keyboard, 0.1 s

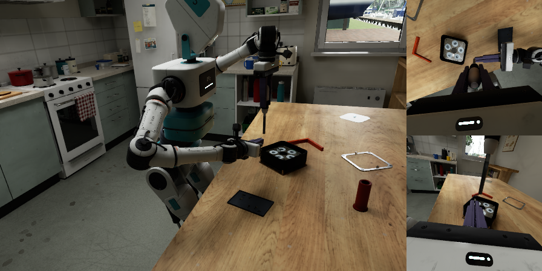R 217 492 1076, 58 21 78, 80 -1 -60, 2. L 234 325 1079, 0 100 0, -59 0 -81, 29. Base. Camera 650, -2 39 92, 100 5 0

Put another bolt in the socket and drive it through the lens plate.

R> x1 L> a1 f3 x29
